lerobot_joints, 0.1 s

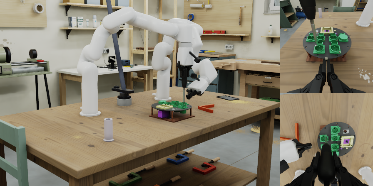R joints 73 20 -37 90 12 74 37, 477 47 257, 1 -1 -100, -5 -100 1, 31. L joints -13 13 11 140 74 66 -150, 439 152 105, 0 -90 -44, -100 0 0, 2. Camera 1681 -1496 498, -70 69 -18, 70 72 0
{"right_j1.pos": 73.0, "right_j2.pos": 20.4, "right_j3.pos": -37.0, "right_j4.pos": 90.2, "right_j5.pos": 11.9, "right_j6.pos": 73.6, "right_j7.pos": 37.5, "right_grip.pos": 35, "left_j1.pos": -13.3, "left_j2.pos": 12.8, "left_j3.pos": 11.1, "left_j4.pos": 140.5, "left_j5.pos": 74.2, "left_j6.pos": 65.8, "left_j7.pos": -150.4, "left_grip.pos": 2}

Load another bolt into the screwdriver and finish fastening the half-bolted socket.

{"right_j1.pos": 72.9, "right_j2.pos": 20.5, "right_j3.pos": -37.0, "right_j4.pos": 89.8, "right_j5.pos": 11.9, "right_j6.pos": 73.9, "right_j7.pos": 37.5, "right_grip.pos": 0, "left_j1.pos": -13.3, "left_j2.pos": 12.8, "left_j3.pos": 11.1, "left_j4.pos": 140.5, "left_j5.pos": 74.2, "left_j6.pos": 65.8, "left_j7.pos": -150.3, "left_grip.pos": 0}
